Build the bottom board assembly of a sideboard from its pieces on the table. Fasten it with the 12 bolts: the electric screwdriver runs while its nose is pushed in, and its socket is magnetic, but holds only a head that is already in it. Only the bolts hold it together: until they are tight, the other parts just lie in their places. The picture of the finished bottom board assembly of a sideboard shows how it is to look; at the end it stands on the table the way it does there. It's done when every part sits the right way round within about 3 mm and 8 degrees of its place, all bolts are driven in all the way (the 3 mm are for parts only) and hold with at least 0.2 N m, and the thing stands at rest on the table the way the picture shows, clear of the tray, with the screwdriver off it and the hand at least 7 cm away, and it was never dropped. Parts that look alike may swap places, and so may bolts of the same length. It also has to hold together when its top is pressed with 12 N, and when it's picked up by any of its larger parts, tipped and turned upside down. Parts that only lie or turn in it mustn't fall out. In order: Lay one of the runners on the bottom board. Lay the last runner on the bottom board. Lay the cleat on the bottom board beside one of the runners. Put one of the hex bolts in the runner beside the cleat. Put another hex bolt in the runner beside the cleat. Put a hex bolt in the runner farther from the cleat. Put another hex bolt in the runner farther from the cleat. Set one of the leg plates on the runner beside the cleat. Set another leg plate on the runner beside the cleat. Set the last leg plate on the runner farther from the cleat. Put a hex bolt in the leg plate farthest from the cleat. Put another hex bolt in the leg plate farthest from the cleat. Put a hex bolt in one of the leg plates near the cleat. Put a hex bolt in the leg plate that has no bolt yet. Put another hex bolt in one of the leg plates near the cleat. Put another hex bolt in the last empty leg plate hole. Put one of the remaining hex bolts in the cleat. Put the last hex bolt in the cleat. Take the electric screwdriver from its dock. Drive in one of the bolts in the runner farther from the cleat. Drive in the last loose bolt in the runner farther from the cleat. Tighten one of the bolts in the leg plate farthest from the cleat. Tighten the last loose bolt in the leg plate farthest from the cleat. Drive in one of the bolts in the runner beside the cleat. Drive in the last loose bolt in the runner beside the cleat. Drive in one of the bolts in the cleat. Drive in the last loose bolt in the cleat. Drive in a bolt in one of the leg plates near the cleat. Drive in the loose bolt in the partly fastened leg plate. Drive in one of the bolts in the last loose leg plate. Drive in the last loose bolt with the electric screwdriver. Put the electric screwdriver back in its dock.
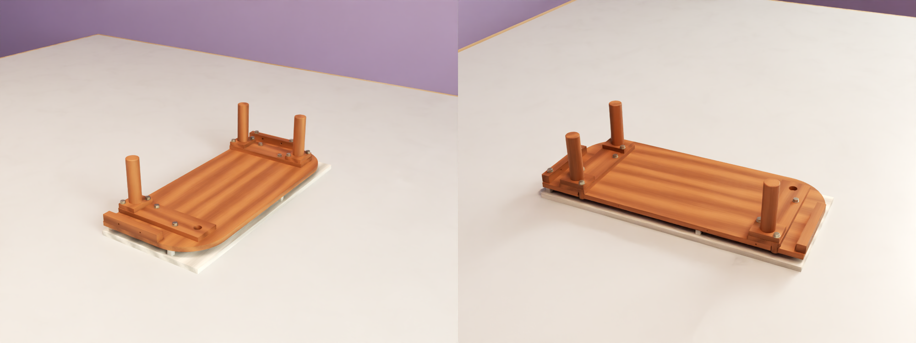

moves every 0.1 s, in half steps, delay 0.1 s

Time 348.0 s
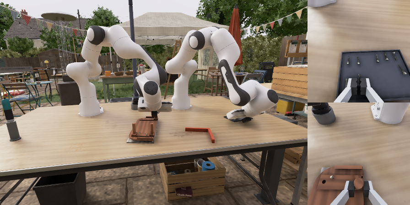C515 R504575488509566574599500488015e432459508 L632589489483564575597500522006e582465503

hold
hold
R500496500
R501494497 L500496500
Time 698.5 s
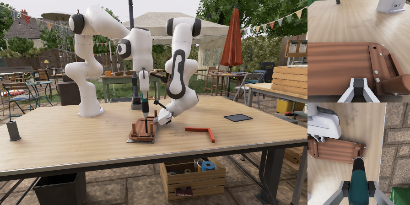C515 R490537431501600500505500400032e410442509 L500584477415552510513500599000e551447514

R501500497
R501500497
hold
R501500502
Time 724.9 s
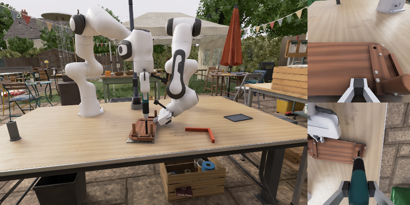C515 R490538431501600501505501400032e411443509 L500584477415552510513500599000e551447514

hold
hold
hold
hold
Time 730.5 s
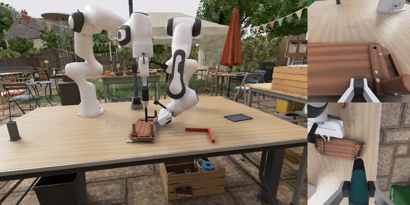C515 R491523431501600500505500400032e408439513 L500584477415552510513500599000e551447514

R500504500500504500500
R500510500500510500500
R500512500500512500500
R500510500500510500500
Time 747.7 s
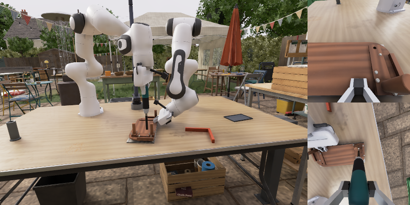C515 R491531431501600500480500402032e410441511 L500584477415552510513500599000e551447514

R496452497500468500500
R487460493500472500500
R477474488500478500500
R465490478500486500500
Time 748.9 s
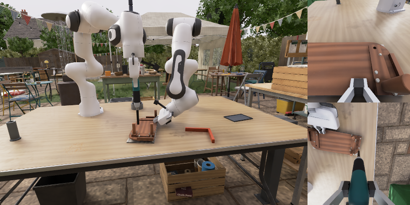C515 R481523425501600500505500400032e405438512 L500584477415552510513500599000e551447514

hold
hold
hold
hold
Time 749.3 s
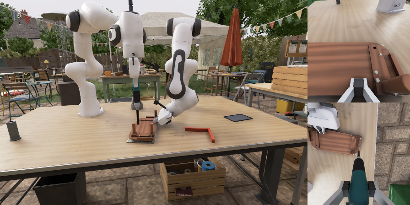C515 R481523425501600500505500400032e405438512 L500584477415552510513500599000e551447514

hold
hold
hold
hold
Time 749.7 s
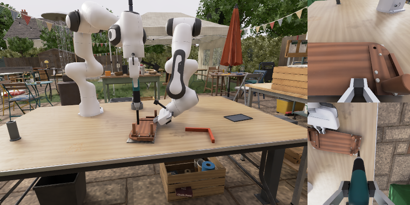C515 R481523425501600500505500400032e405438512 L500584477415552510513500599000e551447514

hold
hold
hold
hold
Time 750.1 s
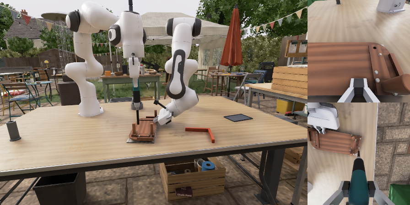C515 R481523425501600500505500400032e405438512 L500584477415552510513500599000e551447514

hold
hold
hold
hold
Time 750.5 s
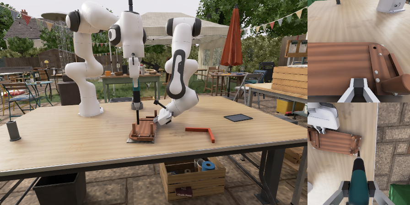C515 R481523425501600500505500400032e405438512 L500584477415552510513500599000e551447514

hold
R500504500
R498510501
R497524499
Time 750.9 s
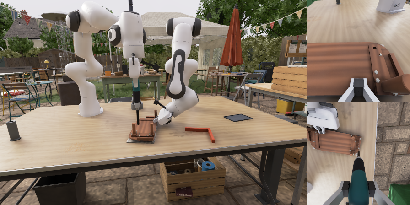C515 R481523425501600500505500400032e405438512 L500584477415552510513500599000e551447514

R499540498
R499546498
R500540500
R502528499
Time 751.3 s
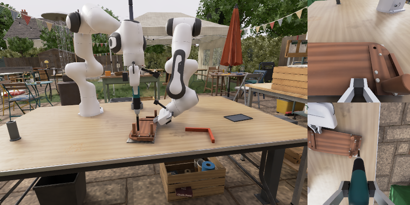C515 R481531425501600500505500400032e406440510 L500584477415552510513500599000e551447514

R503522501
R504514500
R503506498
R502504499
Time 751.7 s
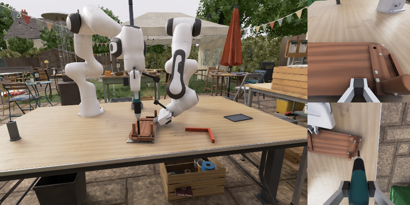C515 R481536425501600500505500400032e407441509 L500584477415552510513500599000e551447514

hold
R501502502
hold
R498500501
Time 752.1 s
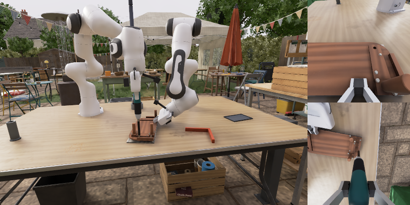C515 R481536425501600500505500400032e408441508 L500584477415552510513500599000e551447514

hold
R499498498
R501500497
hold
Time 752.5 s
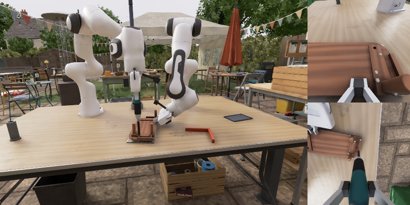C515 R481536425501600500505500400032e407441509 L500584477415552510513500599000e551447514

R502500499
hold
R501500502
hold
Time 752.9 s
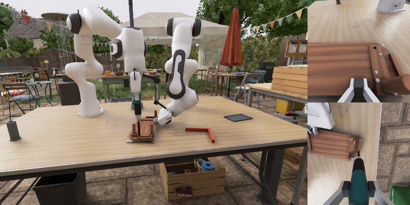C515 R482537425501600500505500400032e408442508 L500584477415552510513500599000e551447514

R498498501
R497498502
hold
hold
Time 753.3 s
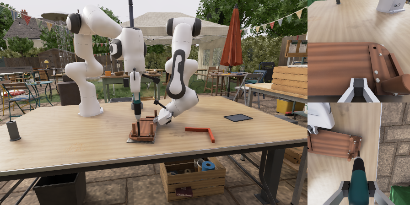C515 R481537425501600500505500400032e407441508 L500584477415552510513500599000e551447514

hold
hold
R498500501
hold
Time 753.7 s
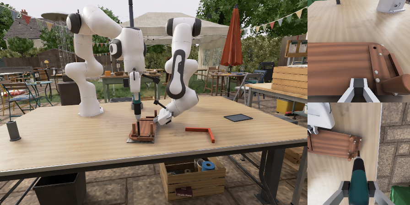C515 R481537425501600500505500400032e407441509 L500584477415552510513500599000e551447514

hold
hold
hold
hold
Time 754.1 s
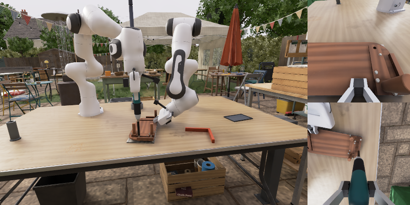C515 R481537425501600500505500400032e407441509 L500584477415552510513500599000e551447514

hold
hold
hold
hold
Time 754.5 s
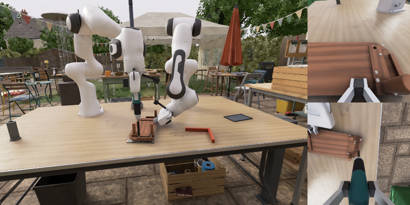C515 R481537425501600500505500400032e407441509 L500584477415552510513500599000e551447514

hold
hold
R501500497
R503498496
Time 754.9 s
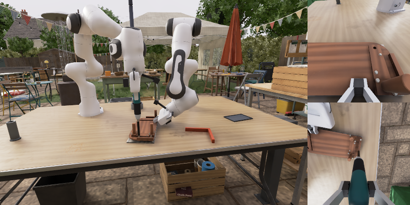C515 R481537425501600500505500400032e407441509 L500584477415552510513500599000e551447514

hold
R503498501
R501498502
R499498503
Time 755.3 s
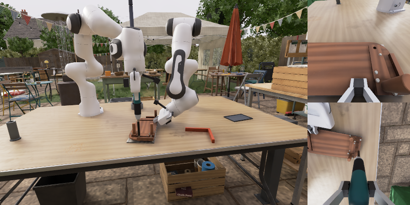C515 R481537425501600500505500400032e408441508 L500584477415552510513500599000e551447514

R497498502
hold
R497500499
R499500498
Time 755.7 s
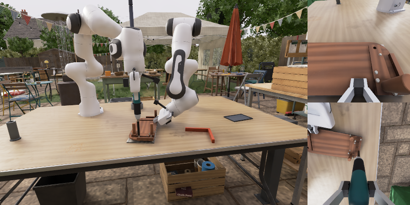C515 R481537425501600500505500400032e407441509 L500584477415552510513500599000e551447514

R501500497
hold
R503500501
hold
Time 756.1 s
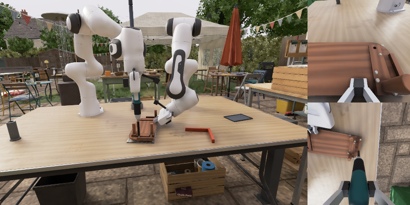C515 R481537425501600500505500400032e407441508 L500584477415552510513500599000e551447514

hold
hold
hold
R498500501
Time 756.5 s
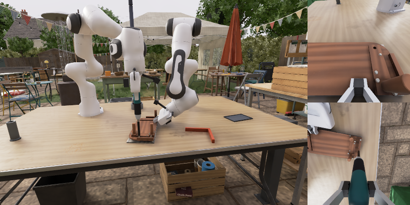C515 R481537425501600500505500400032e407441509 L500584477415552510513500599000e551447514

hold
hold
R500500500
hold
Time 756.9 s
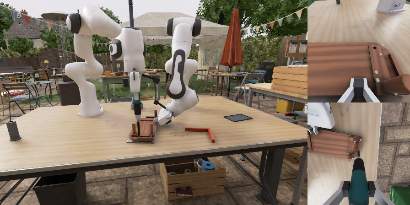C515 R481537425501600500505500400032e407441509 L500584477415552510513500599000e551447514

hold
hold
hold
hold
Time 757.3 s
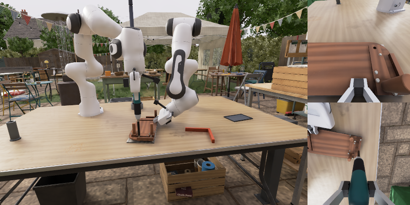C515 R481537425501600500505500400032e407441509 L500584477415552510513500599000e551447514

hold
hold
hold
hold
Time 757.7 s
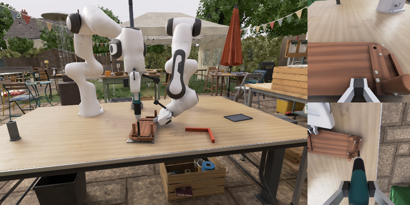C515 R481537425501600500505500400032e407441509 L500584477415552510513500599000e551447514

hold
R500498500
R500494500
R500488500
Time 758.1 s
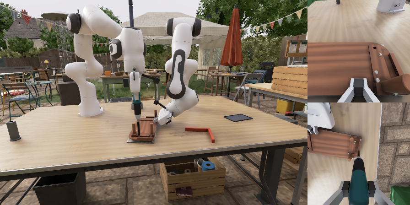C515 R481537425501600500505500400032e407441509 L500584477415552510513500599000e551447514

R500468500
R499448498
R501436497
R502438499
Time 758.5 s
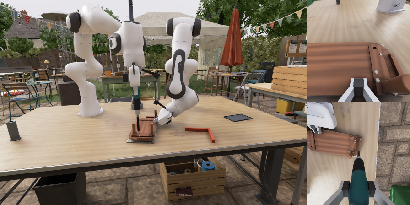C515 R481529425501600500505500400032e406440510 L500584477415552510513500599000e551447514

R503456501
hold
R500500500
hold
